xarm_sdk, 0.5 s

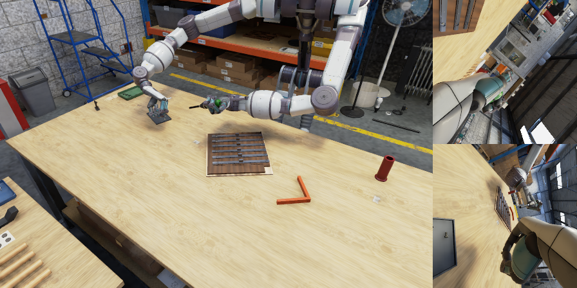R 644 -566 87, 61 21 -76, -15 98 16, 0, tips 23 50 133, 28 65 135, 9 55 83. L 628 -252 295, 43 -26 86, -90 -6 43, 0, tips 86 -117 98, 31 -58 102, 7 -52 93. Base. Camera 1591 313 844, -70 -39 -60, -47 88 -3
right.set_servo_cartesian([643.5, -566.4, 86.7, 168.3, 39.0, -178.9])
right.set_gripper_position(0)
right.move_thumb(23.5, 49.5, 133.3)
right.move_index(27.9, 64.5, 135.1)
right.move_middle(8.7, 54.9, 83.5)
left.set_servo_cartesian([628.1, -252.4, 295.0, 26.7, -14.9, 86.6])
left.set_gripper_position(0)
left.move_thumb(85.5, -116.5, 97.9)
left.move_index(31.2, -58.1, 102.1)
left.move_middle(6.9, -52.2, 92.8)
base.move(0.0, 0.0, 0.0)

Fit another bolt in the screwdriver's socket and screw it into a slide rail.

right.set_servo_cartesian([664.3, -568.7, 103.4, 158.5, 42.4, -199.8])
right.move_thumb(24.0, 51.3, 132.4)
right.move_index(28.0, 63.0, 134.4)
right.move_middle(8.7, 54.9, 83.4)
left.set_servo_cartesian([628.2, -252.4, 296.1, 26.9, -14.7, 86.6])
left.move_thumb(82.6, -117.8, 98.4)
left.move_index(31.4, -58.5, 99.0)
left.move_middle(7.0, -52.6, 89.3)
base.move(-0.1, 0.0, 0.0)
